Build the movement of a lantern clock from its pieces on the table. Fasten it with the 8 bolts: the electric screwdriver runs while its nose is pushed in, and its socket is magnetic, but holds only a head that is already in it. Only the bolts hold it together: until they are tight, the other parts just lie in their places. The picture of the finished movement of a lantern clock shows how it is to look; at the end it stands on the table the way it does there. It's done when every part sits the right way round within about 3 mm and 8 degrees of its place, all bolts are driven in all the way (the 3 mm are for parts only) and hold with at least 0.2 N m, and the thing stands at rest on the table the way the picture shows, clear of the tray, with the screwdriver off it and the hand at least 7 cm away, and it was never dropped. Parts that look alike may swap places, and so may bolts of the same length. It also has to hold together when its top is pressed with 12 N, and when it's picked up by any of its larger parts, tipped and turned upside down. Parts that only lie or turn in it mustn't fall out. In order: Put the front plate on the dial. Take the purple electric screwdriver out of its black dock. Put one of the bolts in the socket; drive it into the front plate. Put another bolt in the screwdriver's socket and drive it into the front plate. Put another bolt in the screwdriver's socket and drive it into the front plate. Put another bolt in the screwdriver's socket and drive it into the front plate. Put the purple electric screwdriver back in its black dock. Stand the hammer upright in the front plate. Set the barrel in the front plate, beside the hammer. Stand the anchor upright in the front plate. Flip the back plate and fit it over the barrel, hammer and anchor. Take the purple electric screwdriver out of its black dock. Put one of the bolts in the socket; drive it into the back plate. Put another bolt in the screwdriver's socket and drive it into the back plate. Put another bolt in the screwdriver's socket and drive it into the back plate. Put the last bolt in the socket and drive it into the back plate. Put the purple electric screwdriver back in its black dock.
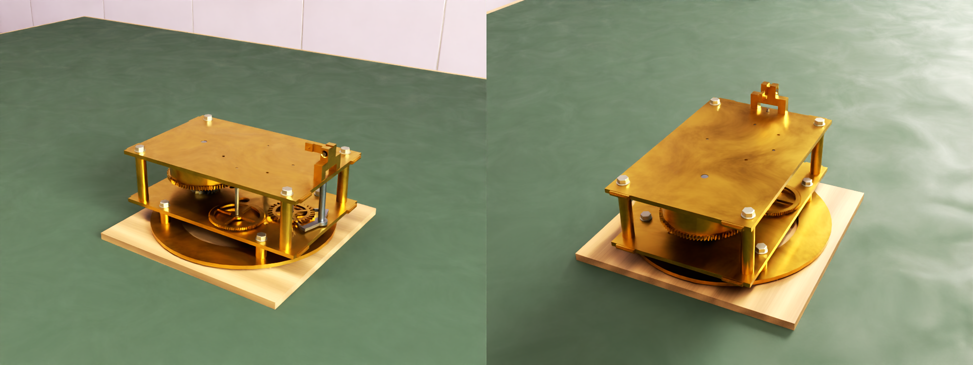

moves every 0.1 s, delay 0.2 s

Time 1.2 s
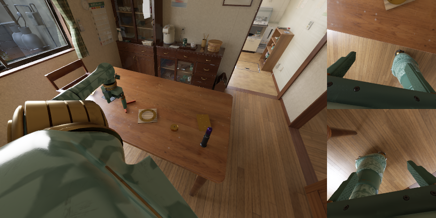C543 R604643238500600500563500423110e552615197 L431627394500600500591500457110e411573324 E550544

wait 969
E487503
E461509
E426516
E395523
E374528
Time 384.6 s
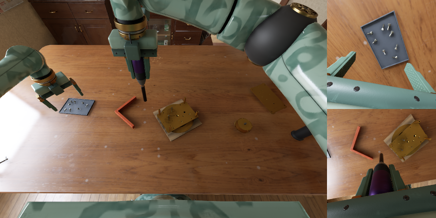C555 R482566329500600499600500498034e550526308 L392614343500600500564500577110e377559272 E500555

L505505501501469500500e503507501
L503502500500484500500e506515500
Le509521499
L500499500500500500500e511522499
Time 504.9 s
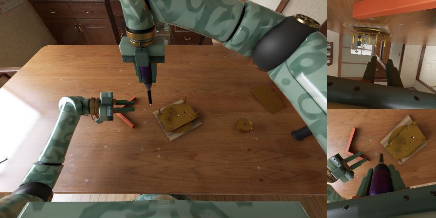C555 R489571329500600499600500498033e557530309 L467608332593530520483488598022e408603251 E500555

R549507494 L453511510507507523500
R549506494e546508491 L450510511506508525488
R549506494 L449509511505509525500
R548507494 L450509510505510525500e488479518
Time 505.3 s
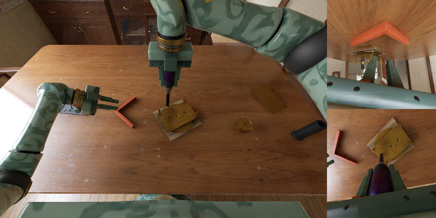C555 R507573327500600500600500498033e576532307 L447613337580558517499474596022e396594257 E500555

R541510495 L451509509504512525500
R532515496 L451509509503512524500
R522521498 L452508509502512523500
R513524499 L454507509501512522500e499488516
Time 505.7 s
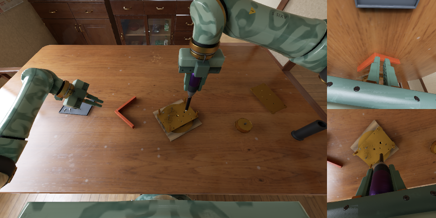C555 R526577325500600499600500498033e594535302 L425617342556582512524471593009e390585264 E500555

R506520499 L452506509500512523500
R502514499 L450507510500513523500
R500506500 L449506510499513521500
L452506510498511518500
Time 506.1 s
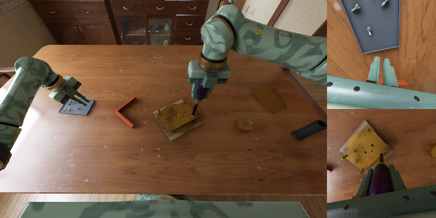C555 R532587325500600499600500498033e599541298 L402621346524597505551483585009e389577273 E500555

L459506510499508513500
L467505508499505509500
L477504506
L486502504
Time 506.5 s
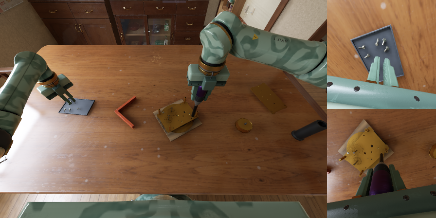C555 R532588325500600499600500498033e599542298 L385623350504600501564497577009e391573278 E500555

L494501502
hold
L501500500
hold
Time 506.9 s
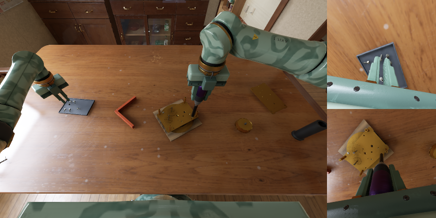C555 R532588325500600499600500498033e599542298 L377624352500600500565500576009e392571281 E500555

hold
hold
hold
hold
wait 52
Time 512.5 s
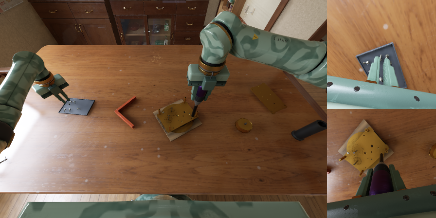C555 R532588325500600499600500498033e599542298 L378624352500600500565500576009e392571281 E500555

hold
R501499499 L500500500500501500500
R501500499 L499502500500502500500
R500502500 L499504501501504500500
R500503500 L498506502501506500500
R500503499 L498507502500507500500
R500504499 L498507502500507500500
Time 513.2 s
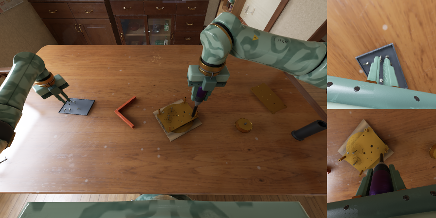C555 R533589325500600499600500498033e599542298 L377626353500600501569500573009e392571282 E500555

R500504499 L498506501500505500500
R500503500 L499506500
R499502500 L499507499500501501500
R499504500
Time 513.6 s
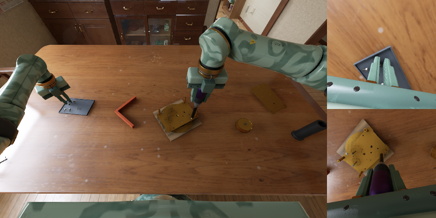C555 R532591325500600499600500498033e599543298 L376628354500600501574499567009e394570284 E500555

L500508499
R500503500 L500508499499500500500
Re500506499 L500508498499500500491
hold
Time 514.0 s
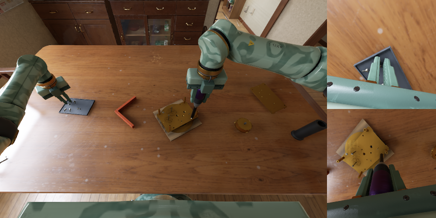C555 R532592325500600499600500498033e599544299 L376628354500600502575499566009e393571284 E500555

R499499500
L499505498
L499503498
L499498498
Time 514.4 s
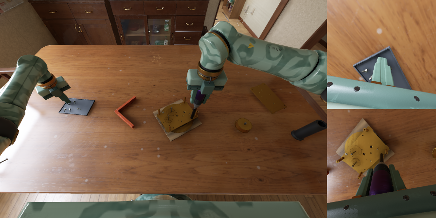C555 R532593325500600499600500498033e599546298 L376628354500600502575499566000e393571284 E500555

L499494498
L500492499
L501492499
hold
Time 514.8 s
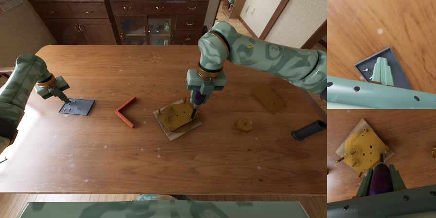C555 R533593325500600499600500498033e599545298 L376627354500600501575500566000e393571283 E500555

hold
hold
hold
hold
